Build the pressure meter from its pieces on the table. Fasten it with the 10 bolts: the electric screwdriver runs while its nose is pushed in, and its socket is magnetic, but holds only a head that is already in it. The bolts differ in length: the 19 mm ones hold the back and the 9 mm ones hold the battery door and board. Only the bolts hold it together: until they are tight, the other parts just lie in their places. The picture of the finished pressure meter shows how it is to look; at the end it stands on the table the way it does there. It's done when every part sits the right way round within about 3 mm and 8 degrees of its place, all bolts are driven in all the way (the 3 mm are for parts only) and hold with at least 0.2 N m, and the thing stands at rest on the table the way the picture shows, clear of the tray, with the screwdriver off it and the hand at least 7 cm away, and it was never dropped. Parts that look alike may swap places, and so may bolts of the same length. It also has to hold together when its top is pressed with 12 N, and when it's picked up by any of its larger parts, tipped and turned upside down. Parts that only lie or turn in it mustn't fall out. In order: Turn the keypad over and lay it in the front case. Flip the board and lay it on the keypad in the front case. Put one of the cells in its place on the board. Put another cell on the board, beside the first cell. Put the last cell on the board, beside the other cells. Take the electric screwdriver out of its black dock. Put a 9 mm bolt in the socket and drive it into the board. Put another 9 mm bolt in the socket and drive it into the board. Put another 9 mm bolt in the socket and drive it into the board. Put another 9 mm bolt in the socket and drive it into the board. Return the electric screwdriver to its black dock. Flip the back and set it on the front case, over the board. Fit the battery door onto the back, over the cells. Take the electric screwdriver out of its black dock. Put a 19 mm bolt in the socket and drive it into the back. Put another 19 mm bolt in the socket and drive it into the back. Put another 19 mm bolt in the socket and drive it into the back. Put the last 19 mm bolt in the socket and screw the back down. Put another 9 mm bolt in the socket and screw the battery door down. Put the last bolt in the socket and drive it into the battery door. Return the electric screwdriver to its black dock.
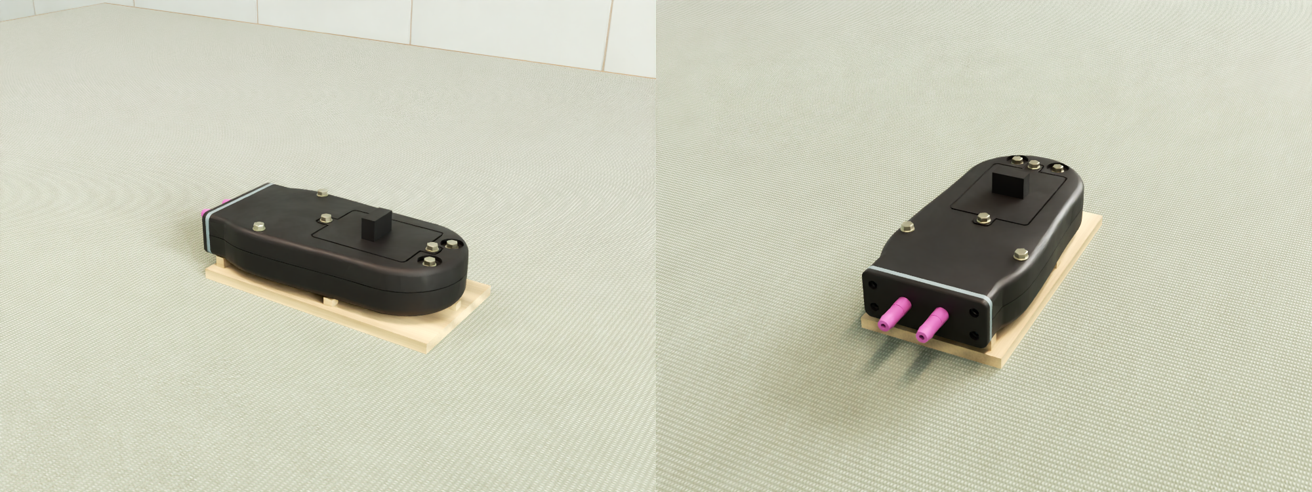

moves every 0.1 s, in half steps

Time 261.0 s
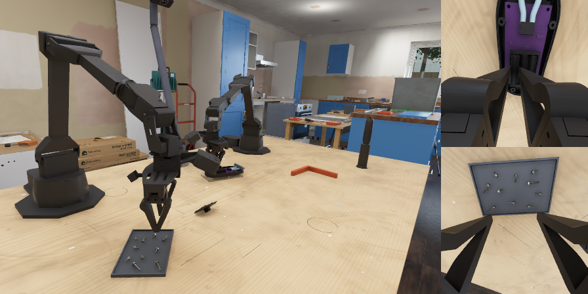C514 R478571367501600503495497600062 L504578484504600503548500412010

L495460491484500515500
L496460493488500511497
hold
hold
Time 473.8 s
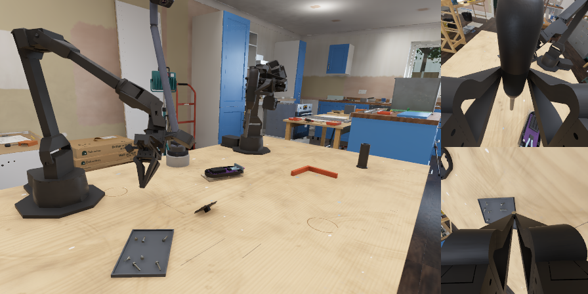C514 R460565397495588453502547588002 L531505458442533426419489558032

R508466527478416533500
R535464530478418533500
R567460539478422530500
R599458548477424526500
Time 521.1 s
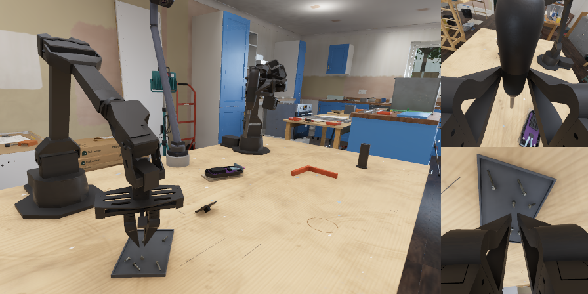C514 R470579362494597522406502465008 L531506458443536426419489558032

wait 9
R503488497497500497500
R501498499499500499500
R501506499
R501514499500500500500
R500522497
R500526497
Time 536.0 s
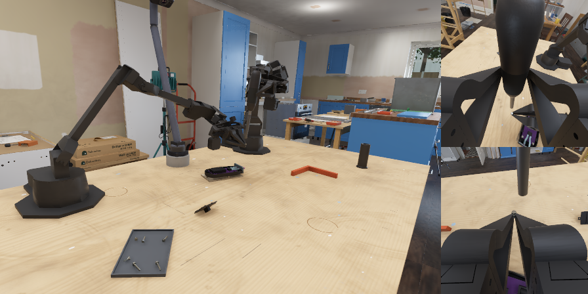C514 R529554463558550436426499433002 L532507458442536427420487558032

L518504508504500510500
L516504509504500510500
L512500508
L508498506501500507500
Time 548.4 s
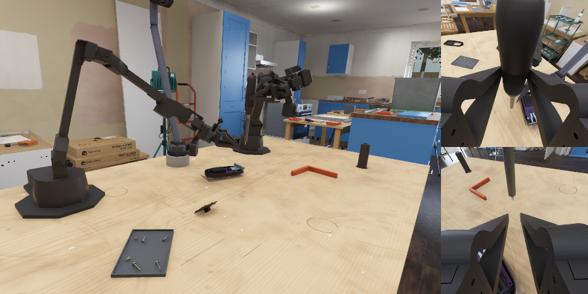C514 R523554463587548487483505402016 L529510463409534477474494596032

R478458487506518492500
R491462478507534493500
R493466471509550495500
R488466468510566496500
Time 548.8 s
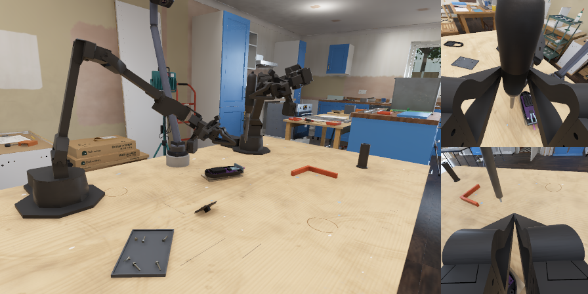C514 R521551460585547476469507405000 L529509463409534478474495596032

R475482472511574503500
R468494488512576508500
R471504510512572511500 L493474504
R481518539513566512500 L483480505496504501500
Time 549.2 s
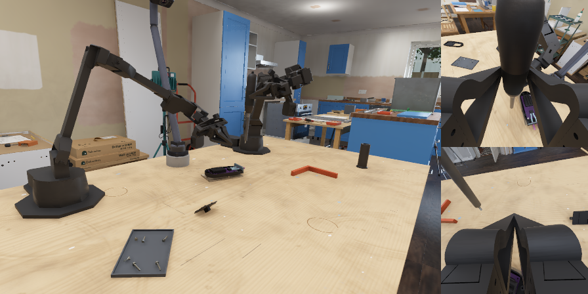C514 R516551456568552448435510425000 L529509463409534478474495596032

R492530563515560514500 L468488507497508500500
R497542583516554515500 L444500507499514496500
R496554595517548517500 L423514510502520493500
R489564596517542519500 L400530511502524490500
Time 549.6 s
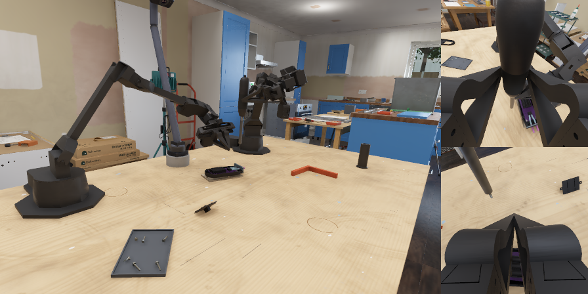C514 R515560468541563434413507452000 L522513464409537485481492598032

R483568593517536519500 L386544513506526489500
R478568581513530518500 L383556516506528489500
R479562567512522513500 L389562516509526489500
R485550546508516509500 L404568516508522491500
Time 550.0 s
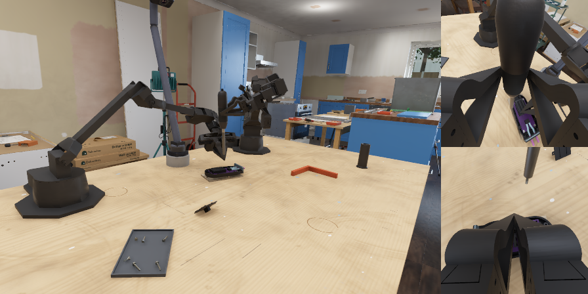C514 R512571478525570433406500465000 L507523465410543498492488599032

R491538529507510505500 L423568515507518493500
R496526514504506502500 L446556511504512496500
R498518507503502500500 L464542508501508499500
R500508506 L480528505
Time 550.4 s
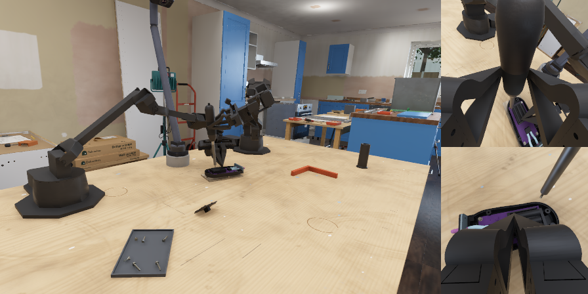C514 R510578481519571433405497469000 L498535467412547508499483598032

R501502504 L490512504
L494500503
hold
hold
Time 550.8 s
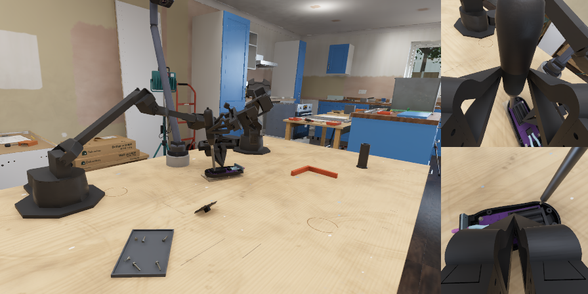C514 R511578481520571433405498469000 L497539467412547509500482598032

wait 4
L496484501
hold
hold
hold
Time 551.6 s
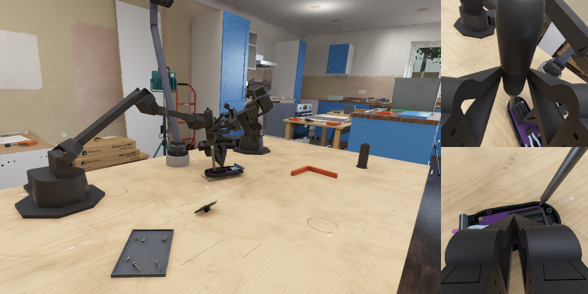C514 R511578481520571433405498469000 L497539467412547509500482598032

hold
hold
hold
hold
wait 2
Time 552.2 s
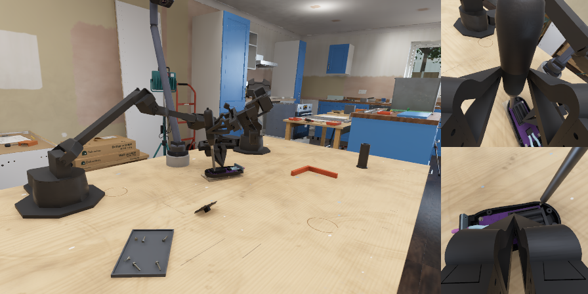C514 R511578481520571433405498469000 L497539467412547509500482598032

hold
hold
hold
hold
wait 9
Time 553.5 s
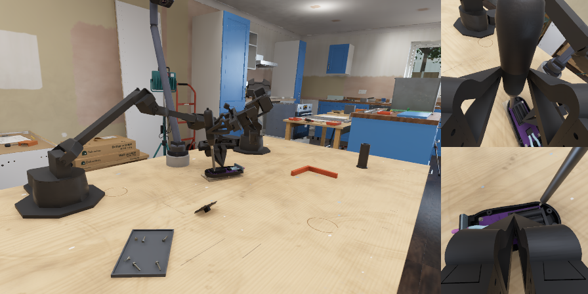C514 R511578481520571433405498469000 L497539467412547509500482598032

hold
hold
hold
hold
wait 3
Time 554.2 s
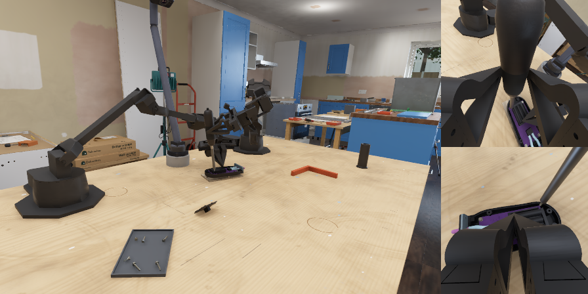C514 R511578481520571433405498469000 L497539467412547509500482598032

hold
hold
hold
hold
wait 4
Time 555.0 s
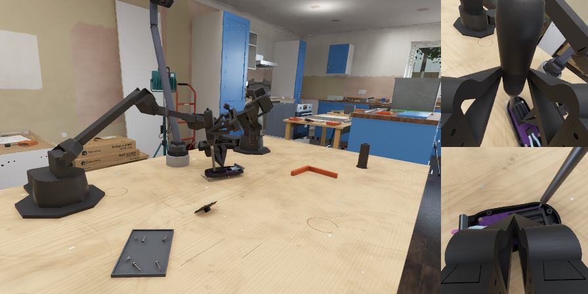C514 R511578481520571433405498469000 L497539467412547509500482598032

hold
hold
hold
hold
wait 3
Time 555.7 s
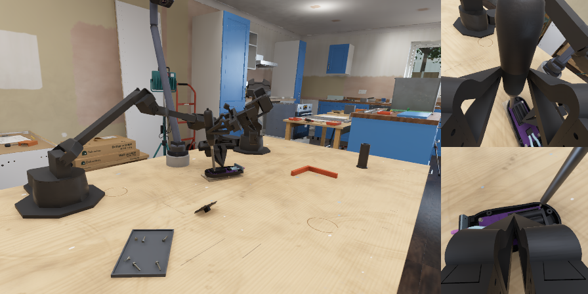C514 R511578481520571433405498469000 L497539467412547509500482598032

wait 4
R498498507
hold
hold
hold
L499486499496500501500
L503492497
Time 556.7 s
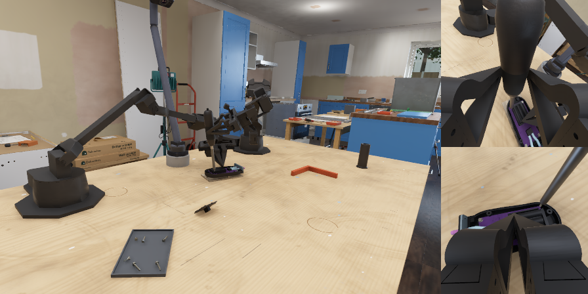C514 R511578481520571433405498469000 L497540467412547509500482598032

L503494497496498501500
L503494497
L499492499497498503500
L497490500
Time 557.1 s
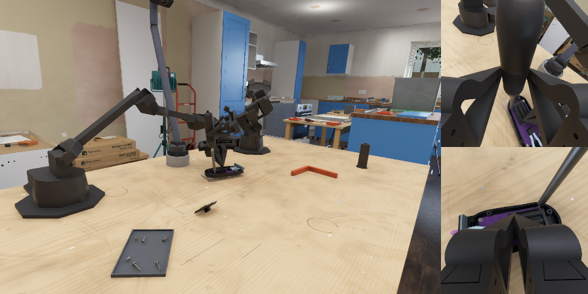C514 R511578481520571433405498469000 L497542467413548509500482598032

L496488501
L496490501
L494488503
L494488500
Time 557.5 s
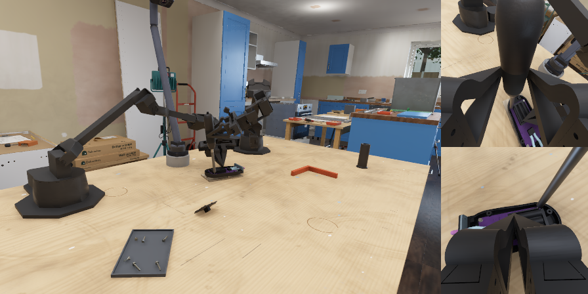C514 R511578481520571433405498469000 L497543467412548508499482598032

L493482498496500504500
L495478497494500503500
L493476495493500504500
hold
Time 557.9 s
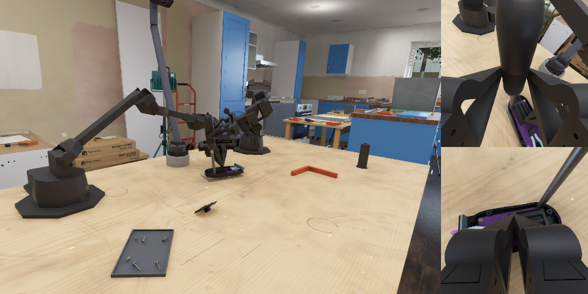C514 R511578481520571433405498469000 L497543467412548508499482598032

L493474493
L492472494
L497460500488500505500
L502444509483500508500
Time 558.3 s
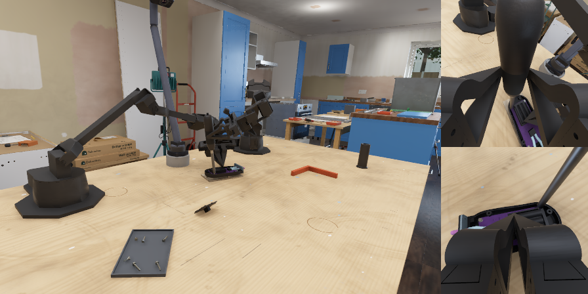C514 R511578481520571433405497469000 L497543467412548508499482598032

L509440516477500510500
L514434522471500513500
L517436525471498513500
L518440527472498514500
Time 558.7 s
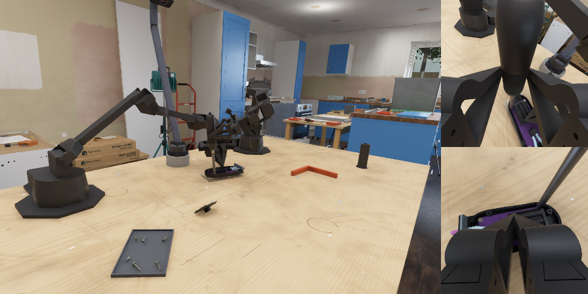C514 R511578481520571433405498469000 L499543469411545506500488599032

L520442525472496514500
L518442524472496514500
L517444519477496513500
L513446515480498510500
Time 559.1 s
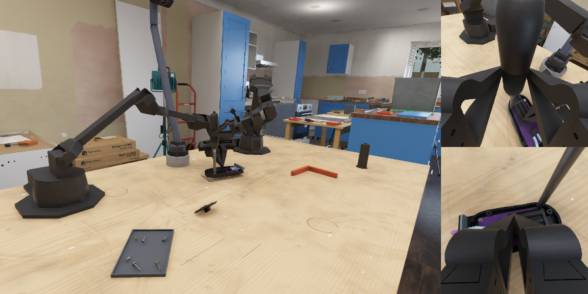C514 R511578481520571433405498469000 L501543472408540502500497600032

hold
L507448507
hold
hold
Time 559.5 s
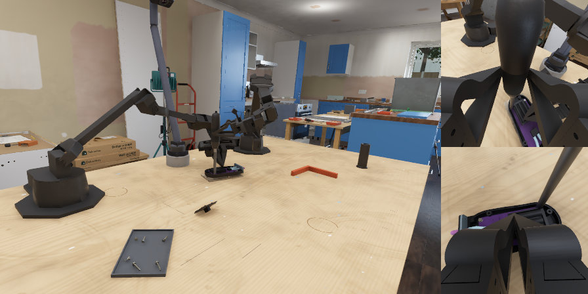C514 R511578481520571433405498469000 L502543473407538501501499600032

hold
hold
hold
hold
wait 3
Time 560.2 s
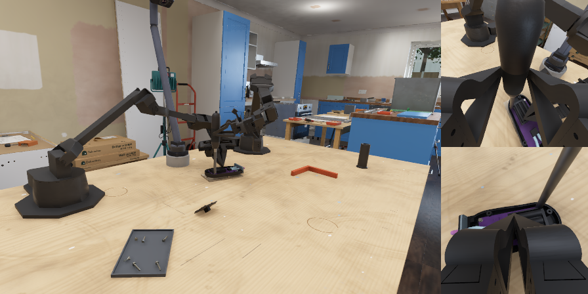C514 R511578481520571433405498469000 L502543473407538501501499600032

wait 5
R498500507 L503458503
R498502507 L505476503494498500500
R497504508 L508494503497498497500
R497508508503500503500 L508508503500498494500
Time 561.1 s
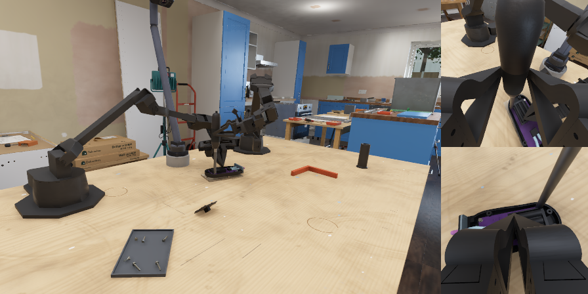C514 R511578481520571433405498469000 L502543473407537501500499600032

R495510507 L508522503503500492500
R495514507 L508532503505500490500
R494516508504500504500 L511542503506500489500
R495518507 L512548505509500489500
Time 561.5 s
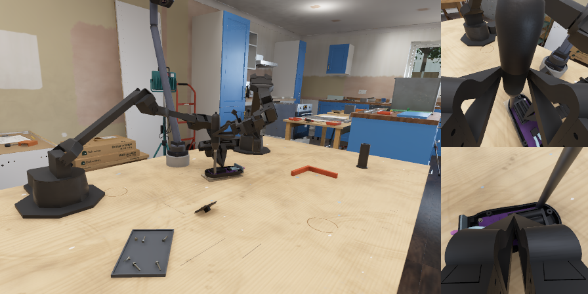C514 R511578481520571432405498469000 L502544474408538501501500600032

L515550505509500489500
hold
L515552505
hold
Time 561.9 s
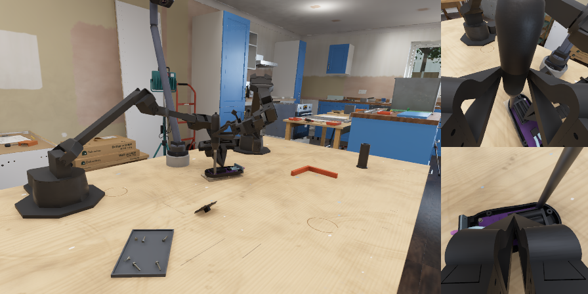C514 R511578481520571433405498469000 L502544474408538501501500600032

hold
hold
hold
hold
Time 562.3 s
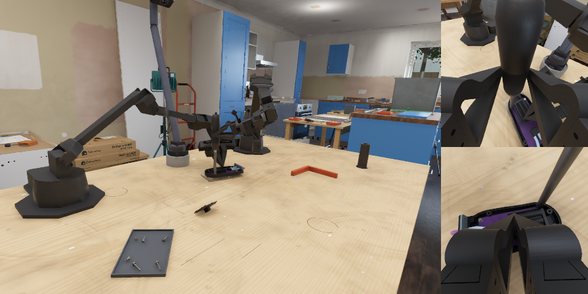C514 R511578481520571433405498469000 L502544474408538501501500600032

L514552504
hold
hold
L514552504
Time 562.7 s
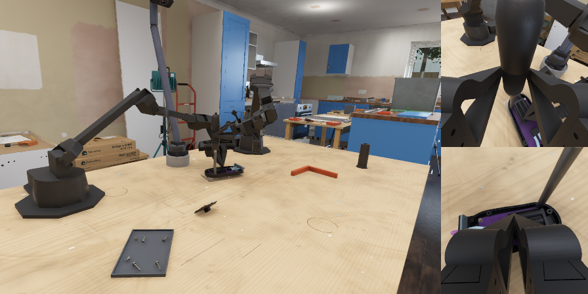C514 R511578481520571433405498469000 L502544474408538501501500600032

hold
hold
L514552504
hold
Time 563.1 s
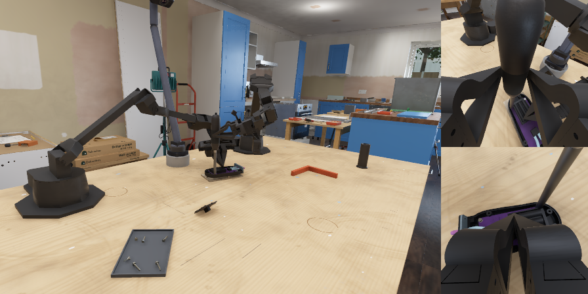C514 R511578481520571433405498469000 L502544474408538501501500600032

hold
L514552504
hold
L514554504
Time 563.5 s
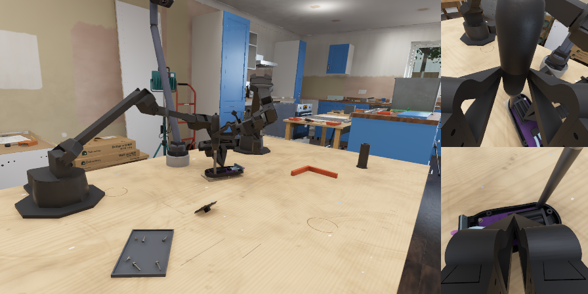C514 R511578481520571433405498469000 L502544474408538501501500600032

hold
hold
hold
L515554505
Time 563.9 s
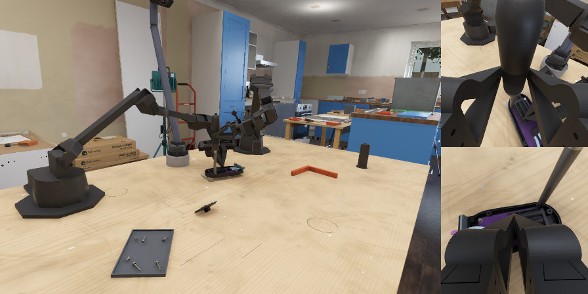C514 R511578481520571433405498469000 L502545474408538501501500600032

hold
hold
L514554506
hold
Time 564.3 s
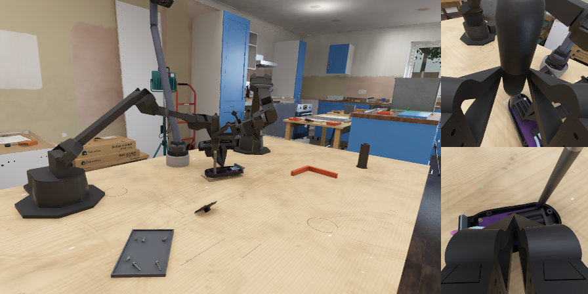C514 R511578481520571433405498469000 L502545474408538501501500600032

hold
hold
L512554505
hold
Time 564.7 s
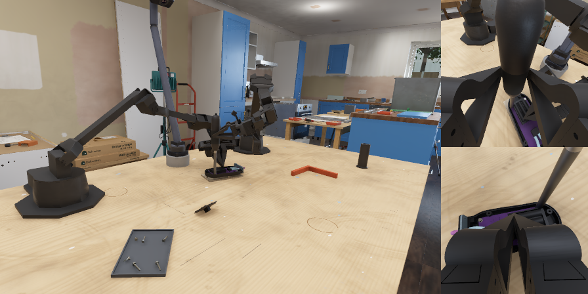C514 R511578481520571433405498469000 L502545474408538501501500600032

hold
R493518507 L514554506
R493520507
hold
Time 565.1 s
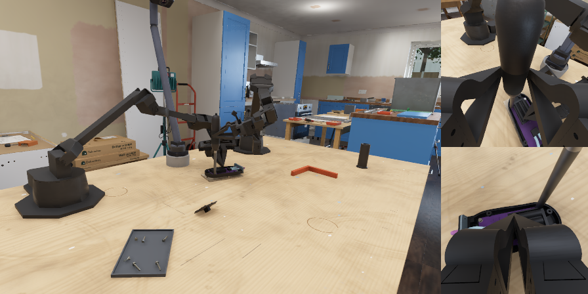C514 R511578481520571433405498469000 L502545473408538500500499600032

hold
hold
hold
hold
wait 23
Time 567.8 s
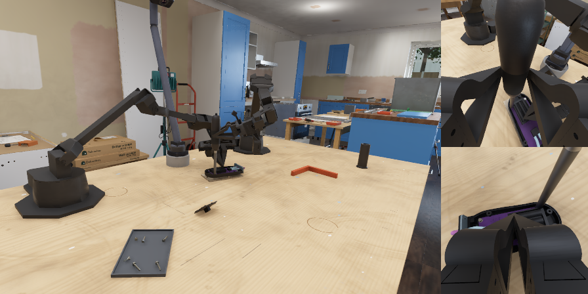C514 R511578481520571433405498469000 L502545473408538500500499600032

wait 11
L512542505506502489500
L510520502503502492500
L507492499497502494500
L504462499492500497500
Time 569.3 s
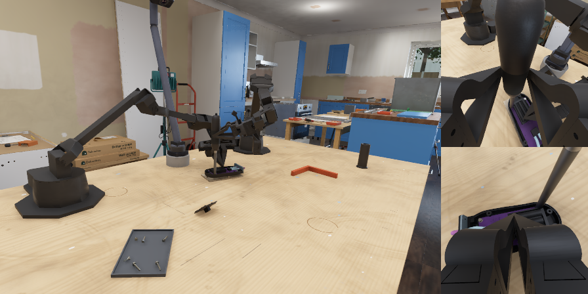C514 R511578481520571433405498469000 L502545474408538500500500600032

L501434499489500499500
L500412500486500502500
L499398501484500503500
L500388503
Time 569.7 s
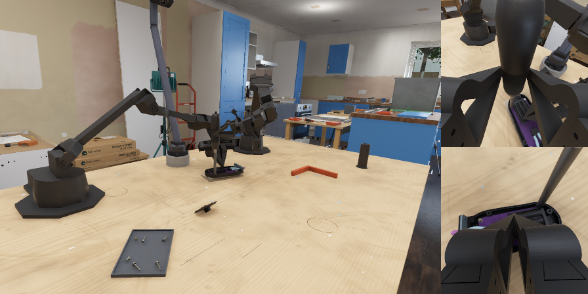C514 R511578481520571433405498469000 L502543473408539501501499600032

L501388504
L501398504
R495506507505500503500 L505408503484498503500
R500474508507498499500 L516416497484494503500
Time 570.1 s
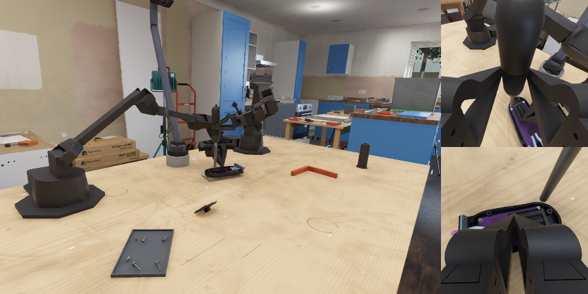C514 R511578481520571433405498469000 L502537473408539501500499600032

R501456513507498496500 L533422489484488503500
R499454517504498499500 L556426482486480502500
R496450525503500497500 L579426475487470501500
R495444531 L604422469487464501500
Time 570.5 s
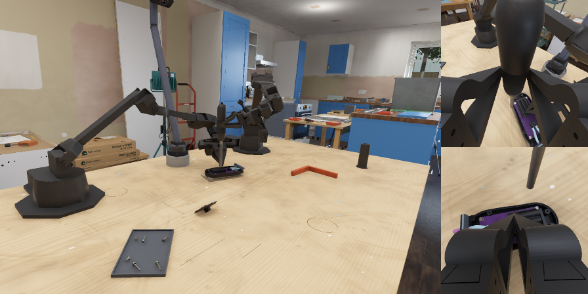C514 R510576482520572433405497469000 L508534470408539493493500600032

R500444524505502493514 L619420468487458501500
R508442506508506491500 L632418471486456499500
R521442479511512488500 L637414477486454499500
R533448449513520488500 L638412481485454498500
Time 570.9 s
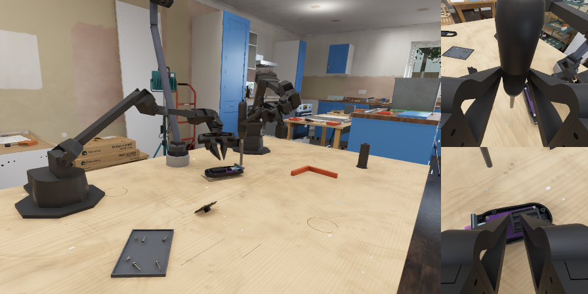C514 R510572484519572433404498471014 L527531464412540474472501596032

R541448420516530485500 L641412487485454498500
R550444397521538484500 L641412492485454498500
R551442380521542481500 L640414498486454496500
R550440370521546481500 L641414505486456496500
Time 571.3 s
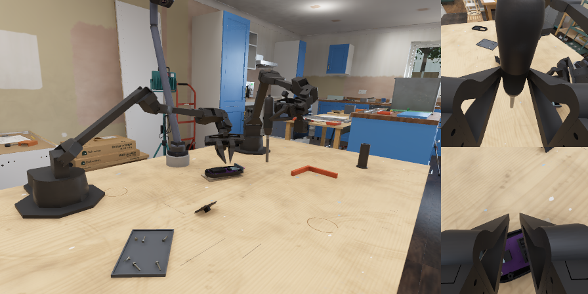C514 R515572473512575435401502485014 L546527461420540456452502588032

R546440365521546479500 L640414512486456496500
R542440364520548477500 L639414521486456496500
R536440363520548477500 L639414529486454496500
R530440363518548476500 L638414535486454496500
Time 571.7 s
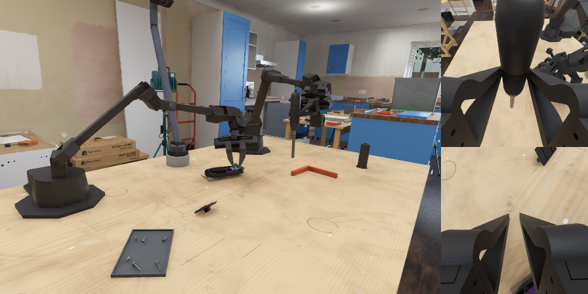C514 R522570450499580440401510514014 L571522462434540436432504573032

R522440362517548477500 L635416540485454495500
R516438362516548475500 L633418544486454494500
R509438360516550475500 L633420550488454495500
R504438360514550474500 L630424555489456497500
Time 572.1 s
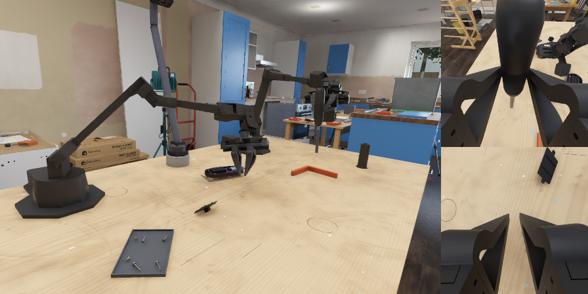C514 R525568429491584447409515539014 L593517466451540422416505555032

R496438361514550474500 L628430560489456497500
R491438361513550475500 L627434564490456495500
R485438363511550474500 L622436568490456495500
R479438366511550474500 L619438573490456495500
